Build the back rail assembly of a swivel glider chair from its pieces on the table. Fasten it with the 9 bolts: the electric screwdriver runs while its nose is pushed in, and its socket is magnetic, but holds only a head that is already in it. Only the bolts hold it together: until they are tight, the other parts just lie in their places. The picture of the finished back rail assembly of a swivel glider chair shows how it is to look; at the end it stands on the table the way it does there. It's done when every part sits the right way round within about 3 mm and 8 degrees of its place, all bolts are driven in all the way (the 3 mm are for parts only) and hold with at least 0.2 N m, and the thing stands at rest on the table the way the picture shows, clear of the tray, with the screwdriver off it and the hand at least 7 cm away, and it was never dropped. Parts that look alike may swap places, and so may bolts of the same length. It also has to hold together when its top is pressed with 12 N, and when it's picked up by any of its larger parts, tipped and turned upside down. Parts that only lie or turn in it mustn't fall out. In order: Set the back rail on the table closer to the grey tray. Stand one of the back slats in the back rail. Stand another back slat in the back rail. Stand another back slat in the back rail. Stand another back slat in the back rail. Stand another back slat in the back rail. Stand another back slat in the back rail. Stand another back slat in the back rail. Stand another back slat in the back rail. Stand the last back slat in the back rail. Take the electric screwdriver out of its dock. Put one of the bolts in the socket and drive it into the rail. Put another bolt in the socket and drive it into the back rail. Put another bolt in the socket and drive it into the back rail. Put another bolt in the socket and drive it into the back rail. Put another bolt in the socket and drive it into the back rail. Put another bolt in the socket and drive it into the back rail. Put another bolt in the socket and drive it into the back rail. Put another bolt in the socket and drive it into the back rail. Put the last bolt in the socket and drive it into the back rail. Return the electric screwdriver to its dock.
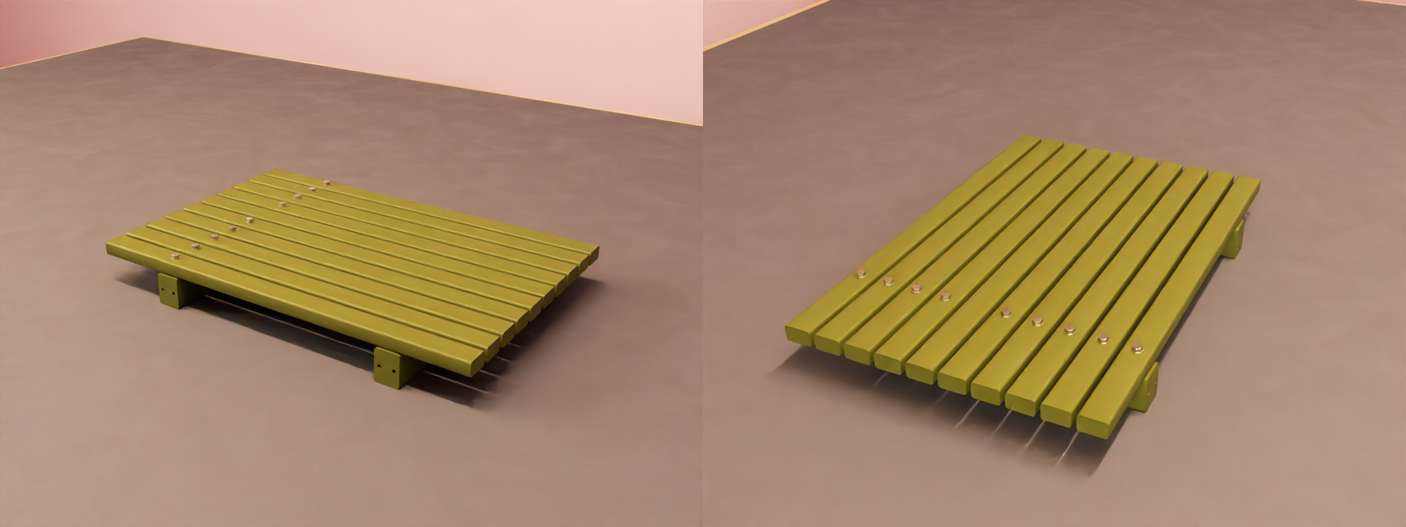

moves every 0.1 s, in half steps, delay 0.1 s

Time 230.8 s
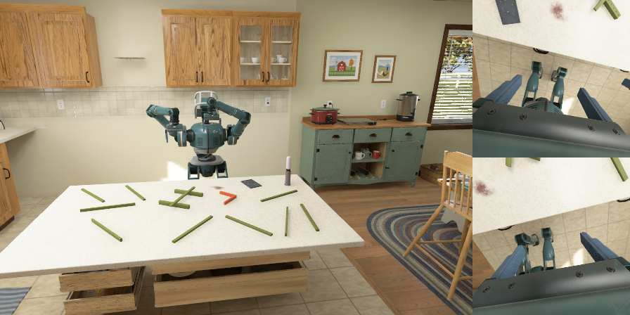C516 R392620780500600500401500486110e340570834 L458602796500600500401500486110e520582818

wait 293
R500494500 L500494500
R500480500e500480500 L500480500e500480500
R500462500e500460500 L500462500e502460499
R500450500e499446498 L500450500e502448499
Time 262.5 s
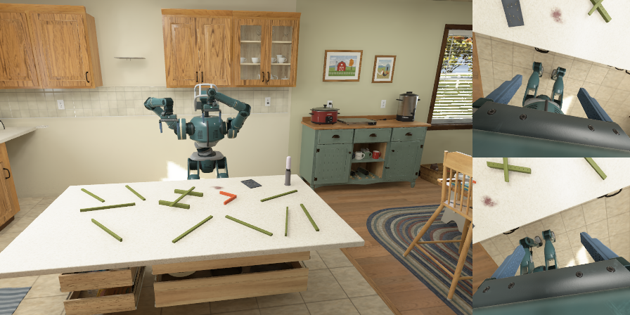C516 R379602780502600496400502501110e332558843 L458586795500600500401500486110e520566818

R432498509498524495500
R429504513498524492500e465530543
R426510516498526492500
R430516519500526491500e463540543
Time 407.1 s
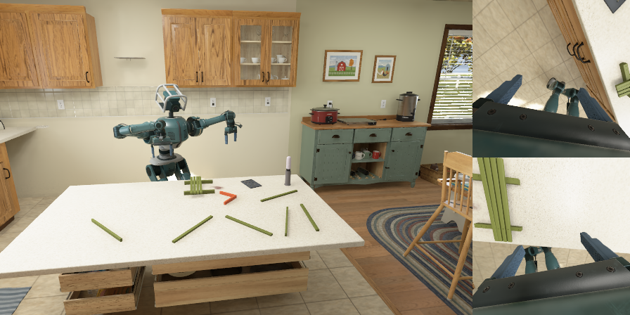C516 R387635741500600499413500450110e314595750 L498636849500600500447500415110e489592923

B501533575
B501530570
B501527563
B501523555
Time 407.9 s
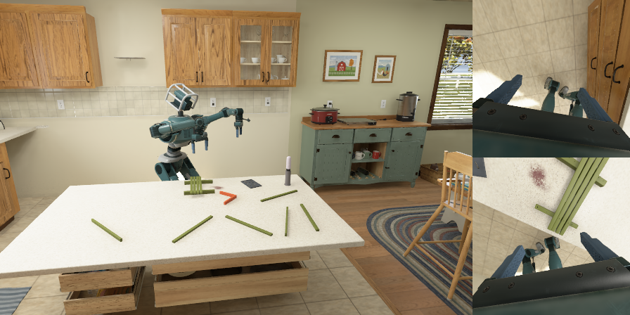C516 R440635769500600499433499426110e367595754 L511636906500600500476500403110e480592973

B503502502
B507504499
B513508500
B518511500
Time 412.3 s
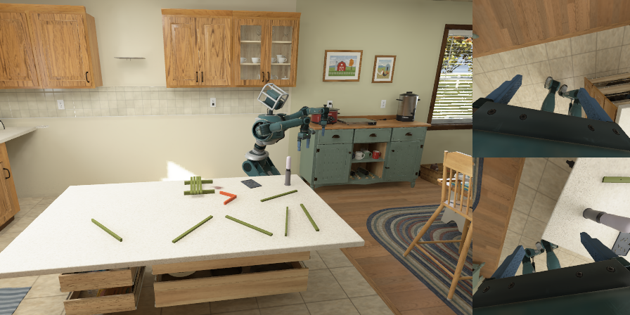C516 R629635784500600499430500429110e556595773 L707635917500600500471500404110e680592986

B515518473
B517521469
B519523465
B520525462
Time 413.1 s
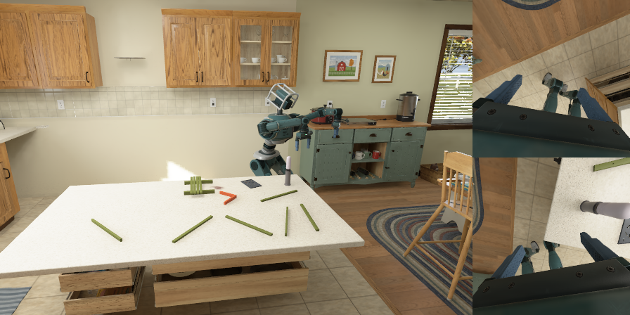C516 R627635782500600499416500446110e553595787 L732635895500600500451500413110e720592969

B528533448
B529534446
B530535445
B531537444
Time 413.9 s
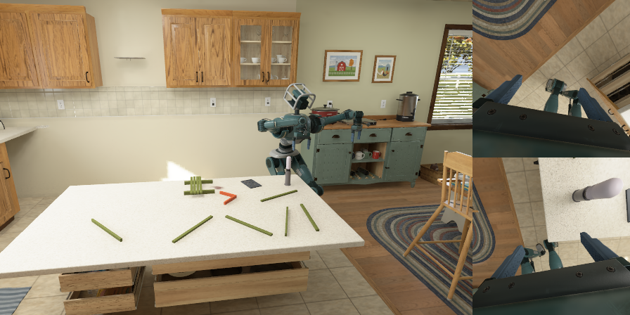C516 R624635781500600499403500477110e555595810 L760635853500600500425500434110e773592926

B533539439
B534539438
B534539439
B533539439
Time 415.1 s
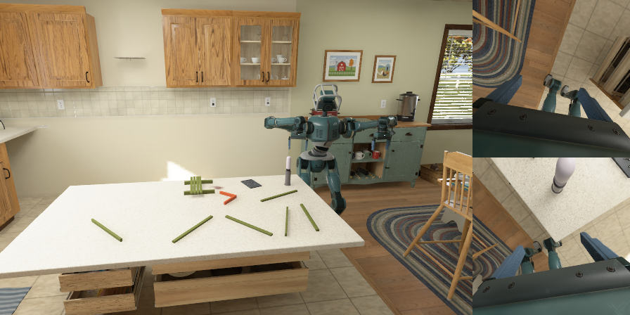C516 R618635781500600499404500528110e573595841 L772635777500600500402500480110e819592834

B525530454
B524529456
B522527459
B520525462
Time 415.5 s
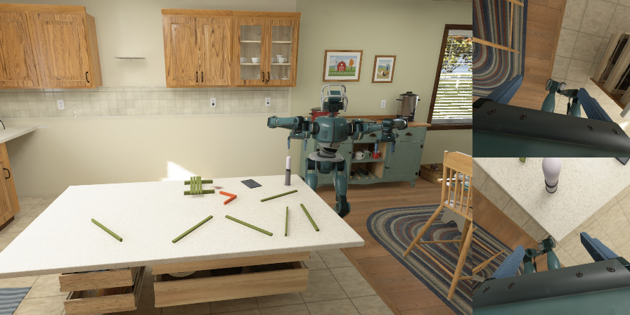C516 R616635782499600499409500540110e580595846 L769636757500600500400500493110e823592807

B518522465
B517520468
B515518472
B513516476
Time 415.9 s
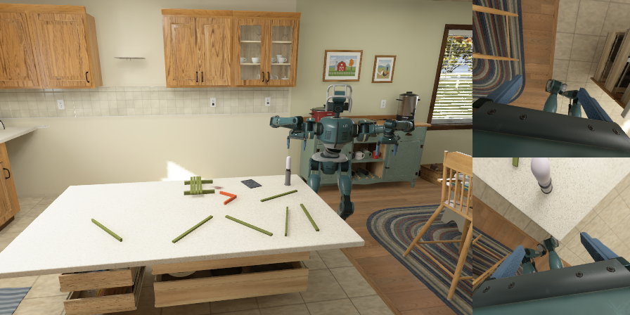C516 R615635783499600499413500549110e585595850 L764636743500600500400500503110e823592788

B510514480
B508511483
B506508487
B505506491
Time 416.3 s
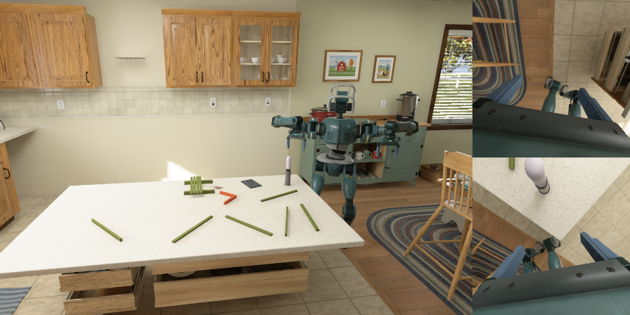C516 R615635783499600500416500554110e588595852 L761636735500600500400500508110e823592778

B503503496
hold
hold
hold
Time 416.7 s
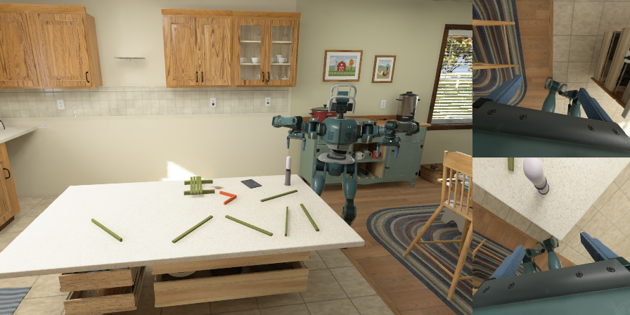C516 R615635783499600499416500554110e588595852 L761635735500600500400500509110e823592776

hold
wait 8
B503502499
B510505498
B518510497
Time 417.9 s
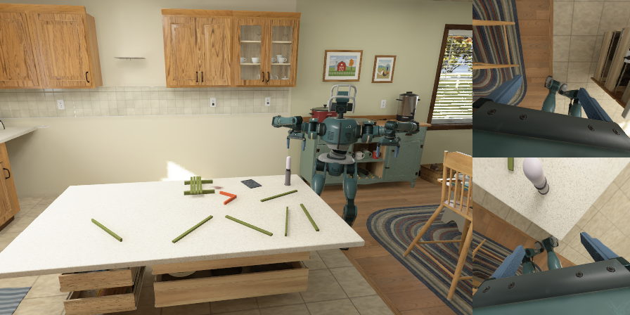C516 R615635783499600499416500554110e589595851 L761635734500600500400500509110e823592774

B526514495
B532518493
B539522492
B545525491
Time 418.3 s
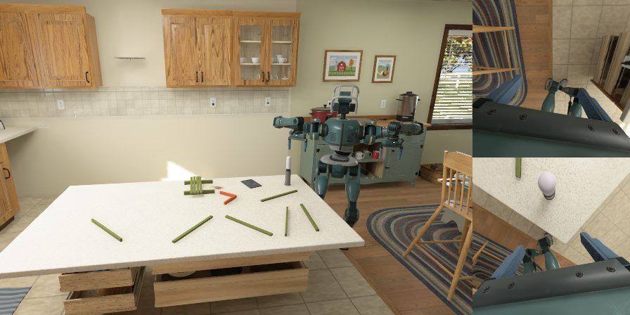C516 R616635771499600499417500556110e591595839 L762635720500600500401500510110e824592758

B550528490
B555530489
B558532488
B561533487
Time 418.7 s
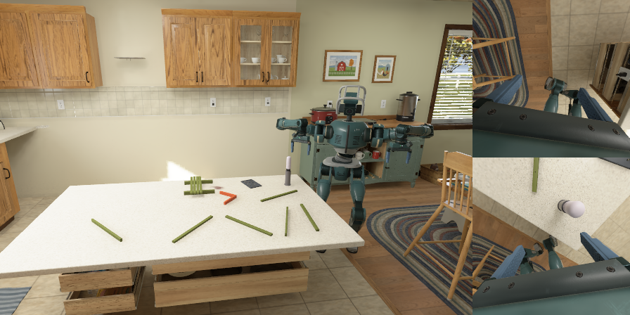C516 R618635747499600499419500558110e595595817 L762635691500600500401500514110e825592729

B563534487
B564534488
B563534488
B561534487
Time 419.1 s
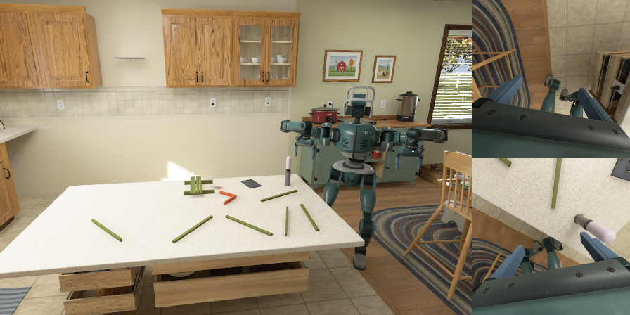C516 R619635724499600500421500561110e599595792 L761636663500600500401500517110e825592695

B559533487
B556531488
B552528490
B547526491
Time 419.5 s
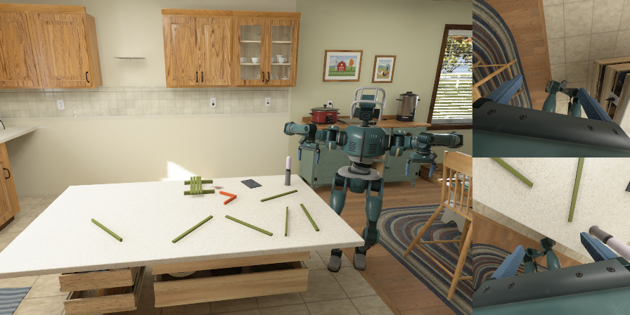C516 R619635697499600500423500564110e602595769 L758636631500600500402500521110e825592664

B541523492
B535519493
B528515494
B521512495
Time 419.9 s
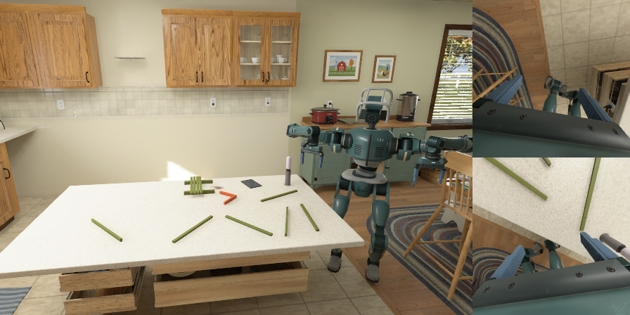C516 R619635683499600500425500566110e603595754 L757636614500600500403500523110e823592644

B514508497
hold
B503503495
B506507485
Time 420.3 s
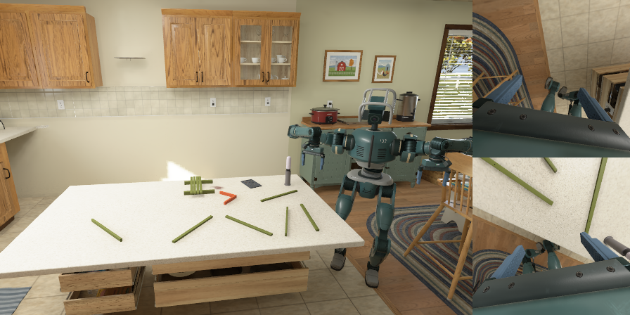C516 R619635678499600500425500566110e603595751 L756636608500600500403500524110e823592639

B512513472
B518519459
B523524449
B527528440
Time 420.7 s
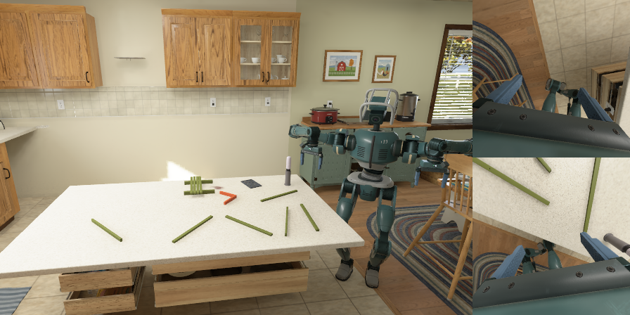C516 R616635682499600500432500573110e609595756 L747635599500600500405500533110e815592621

B530530433
B533533427
B534534424
B535534423
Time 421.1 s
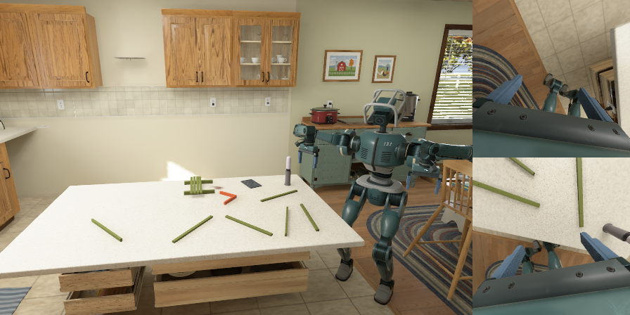C516 R612635689499600500448500585110e620595764 L723635582500600500414500551110e793592588

B534533425
B533533427
B530531432
B527527438
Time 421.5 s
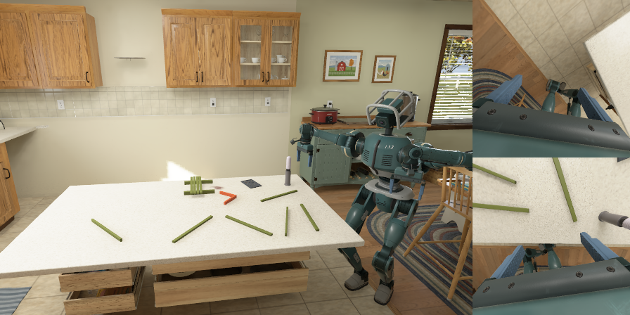C516 R610635698499600500468500595110e634595769 L695636569500600500427500569110e765592561

B523523447
B518519458
B513515469
B508509481
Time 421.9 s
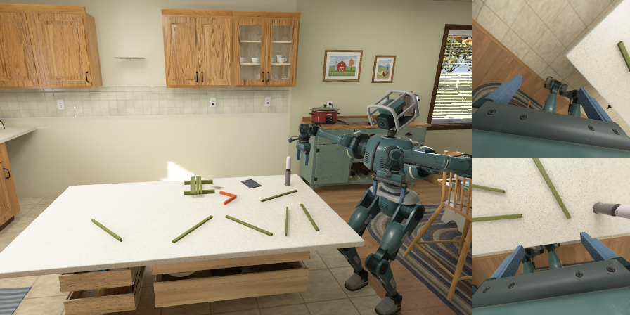C516 R609635704499600500482500598110e642595771 L674636564501600500438500579110e745592547

B504504492
hold
hold
hold
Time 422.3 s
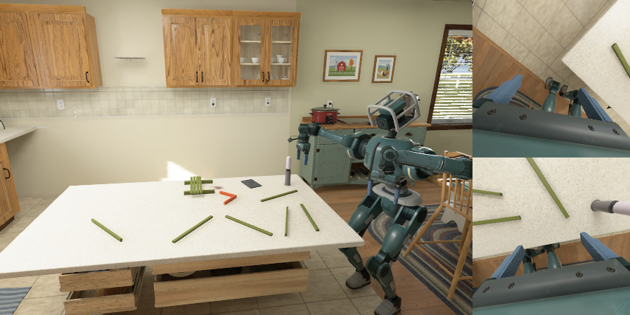C516 R609635705499600500484500599110e643595771 L671635564500600500440500580110e743592546

hold
hold
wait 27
R497504497500498500480
R486514493500494500500
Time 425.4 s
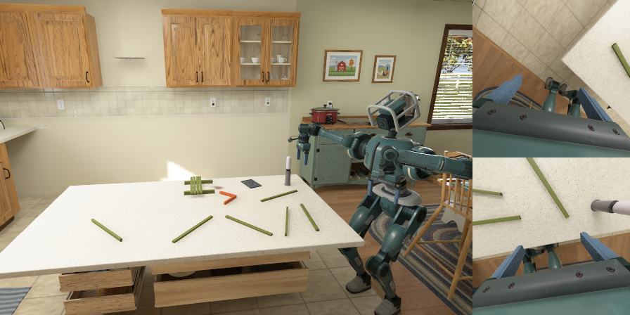C516 R609635705499600500484500599110e643595771 L671635564500600500440500580110e743592545

R471530485500490500500
R452546476500482500500
R436558470500476500500
R426564468500474500500
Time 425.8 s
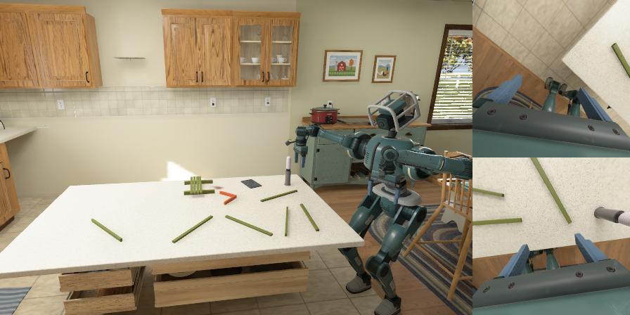C516 R601642701499600500474500597090e638597765 L671635564500600500440500580110e743592545

R422566465500474500500
R419566462500474500500
R423562462499476503500
R438552469499478503500e477516440
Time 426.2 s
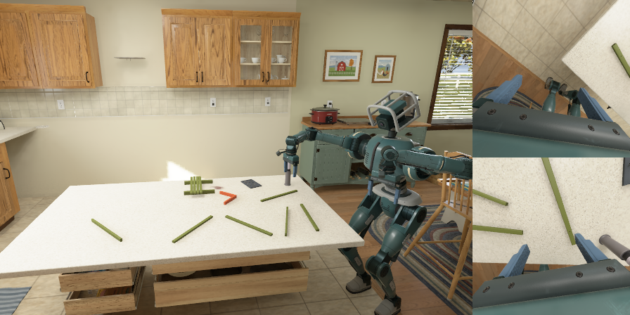C516 R585656694501600501456500590090e631602751 L671635564500600500440500580110e743592546

R454540477501482502500
R469524486501488502500
R481514491498494501500
R492508497
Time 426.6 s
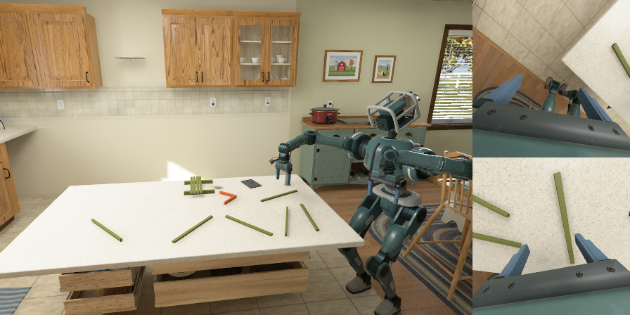C516 R576664690500600501446499584090e628604743 L671635564500600500440500580110e743593546

hold
R500500500
hold
hold
hold
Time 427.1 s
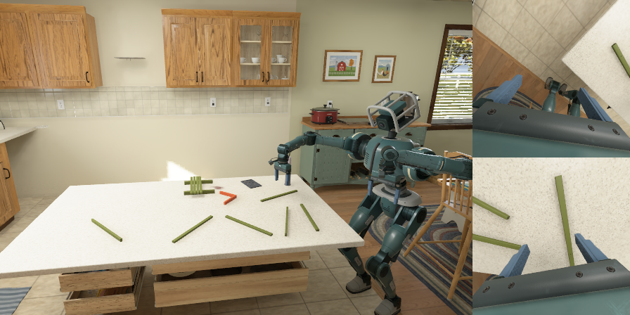C516 R576664690500600500446500584090e628605743 L671635564500600500440500580110e743593546

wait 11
R505504506500500500460
R512512517500500500460
R522526534500500500460
R534540550500500500460
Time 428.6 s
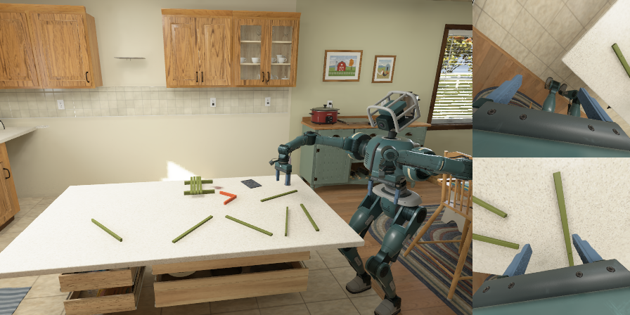C516 R578667693500600500446500584071e629606748 L671635564500600500440500580110e743593546

R543552566
R547556573500500500500
R544560572
R537562558
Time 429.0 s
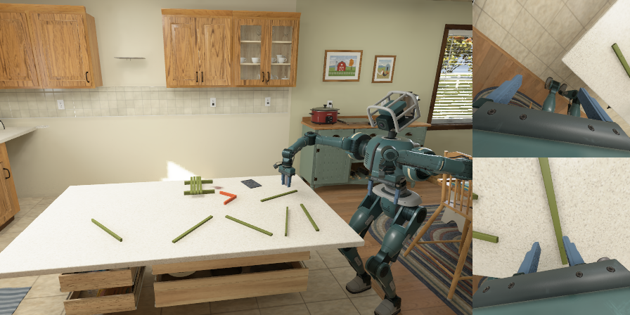C516 R587679708499600500446499584040e636610764 L671635564500600500440500580110e743593546

R526564539
R511558519e506512508
R502546505
R498534501
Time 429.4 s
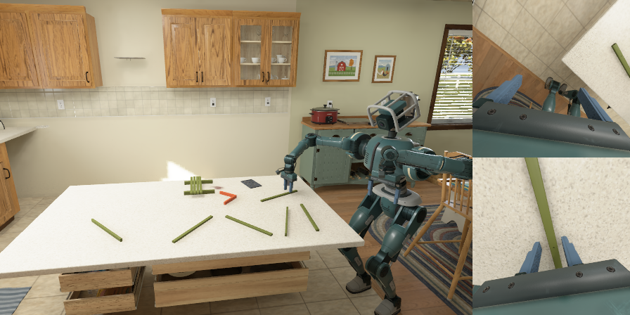C516 R591691713500600500446500584040e638613767 L671635564500600500440500580110e743592545

R500520500
R500506500
hold
R500500500500500500460
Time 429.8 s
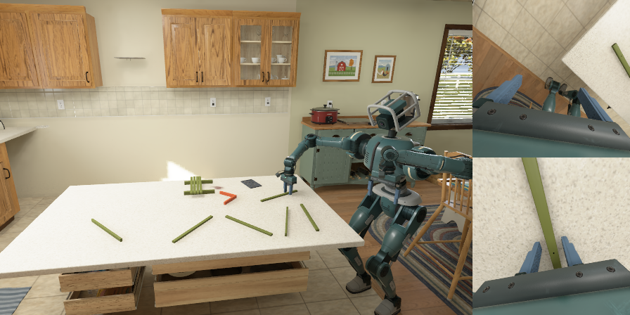C516 R591693713500600500446500584040e638614767 L671636564500600500440500580110e743592545

hold
hold
hold
hold
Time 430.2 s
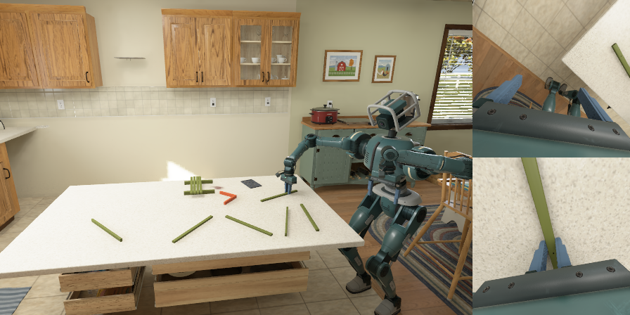C516 R591693713500600500446500584017e638614767 L671635564500600500440500580110e743592545

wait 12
L500500500500500500480
R500490500 L494502505500498500500
R502474499 L485508516500496500500
R507446497 L468518532500492500500
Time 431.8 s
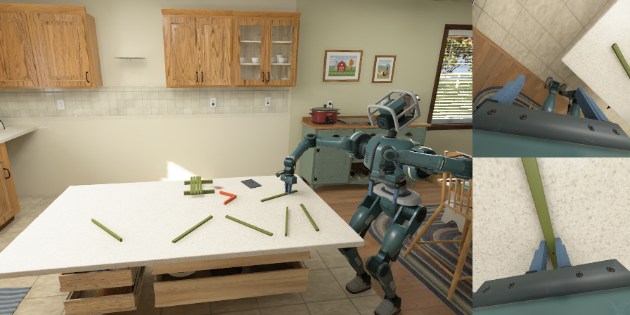C516 R591692713500600500446499584017e638613767 L670636565500600500439500579091e741591546

R513418494500504500500 L450528549500488500500
R523402492500506500500 L434534563500486500500
R529398487500508500500 L427536571500484500500
R535398486500510500500 L426536574501484502500e412492534
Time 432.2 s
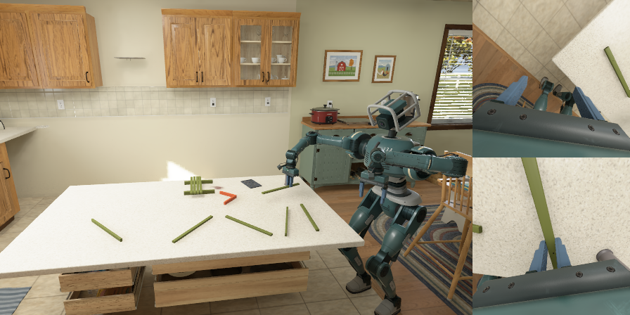C516 R594675711499600500448499586017e641608771 L659642576501600500432501574090e726590549

R537394485500510500500e510464508 L422538575501484502500
R536392488500510500500 L421540573500484500500
R535392486501510497500 L422542571500484500500
R533402485501508497500 L425540572501484502500
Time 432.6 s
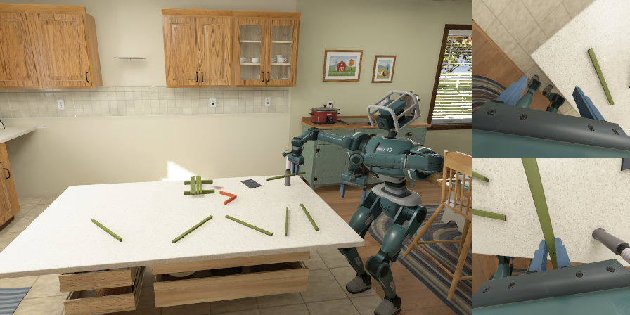C516 R602652709499600500455499589017e643601772 L642650591501600500424501565090e706591559

R529418487500506500500 L426538574501482502500
R522438490500506500500 L426536574499482503500e423514568
R515458493 L423534573499484503500
R507478497 L430532563500486500500
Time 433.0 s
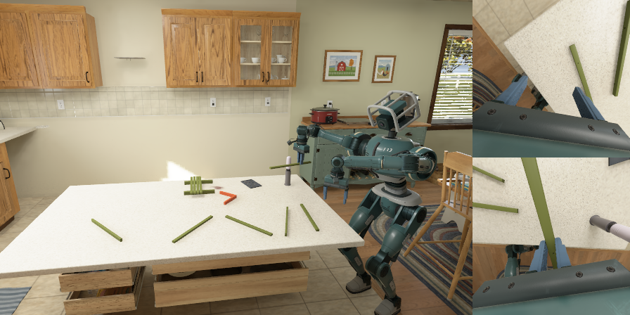C516 R608636706500600501460499591017e642596771 L627658607501600500416501555090e690594574

L440528556500488500500
L456522542501490502500
R500500500 L471514529499494503500
L484508514
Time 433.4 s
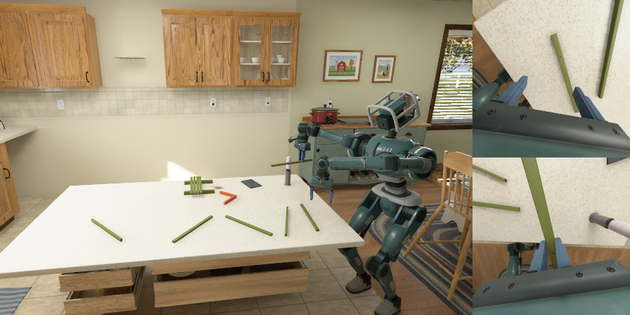C516 R608634706500600501460499591017e642596771 L615664618501600500412501547090e681599585

hold
hold
hold
hold
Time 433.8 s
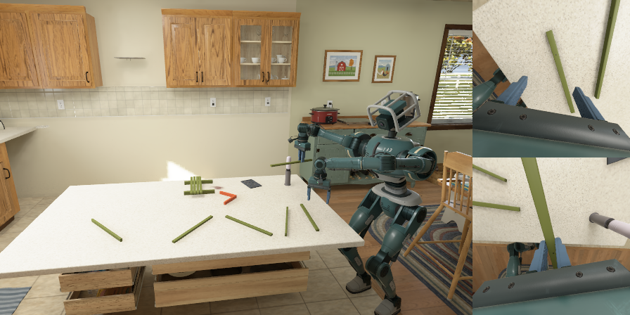C516 R608634706500600501460499591017e642596771 L614664619500600499412501547090e681599586

hold
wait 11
L500502500500498500460
L499502498500488500460
L499504498500476500460
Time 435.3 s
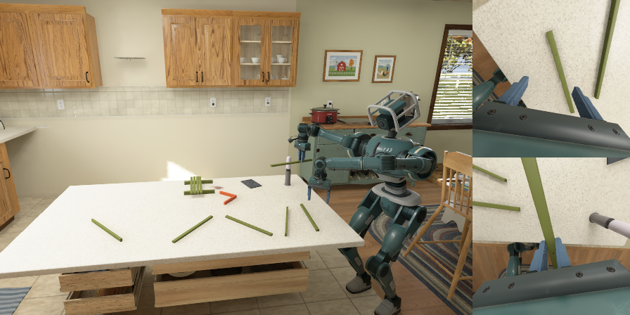C516 R608634706500600501460499591017e642596771 L614664618500600499410501544078e681599586

L499508498500458500463
L497512497500442500500
L497514497500430500500
L497514497500426500500e498496505
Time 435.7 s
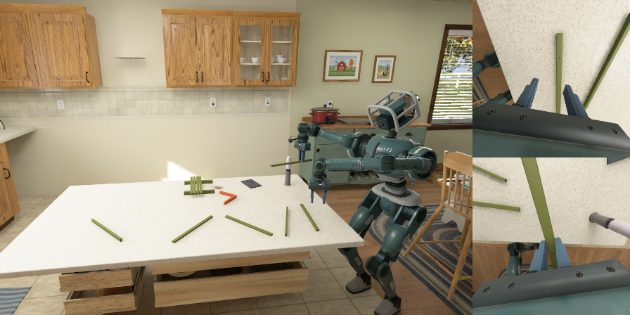C516 R608634706500600501460499591017e642596771 L613667618501600500400501506042e680600587

L496514495501424502500
L496512495501422502500
L498514495500422500500
L496514495500422500500
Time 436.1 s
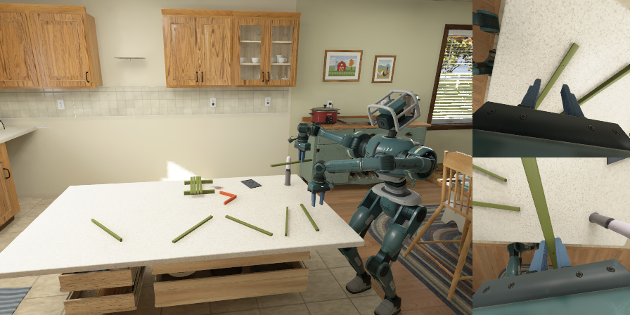C516 R608635706500600501460499591017e642596771 L612670617500600500412500452041e680600588

L494512496500424500500
L495512498500424500500
L495512498500422500500
L495512498500422500500
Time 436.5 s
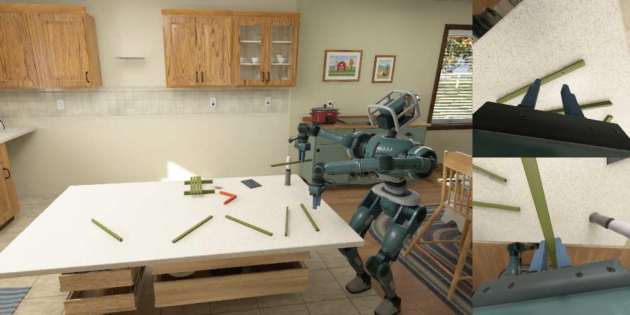C516 R608634706500600501460499591017e642596771 L611673616501600500459500409041e679601589

L494512496500422500500
L496512495500424500500e498496510
L496512495500424500500
L494510496498422501500
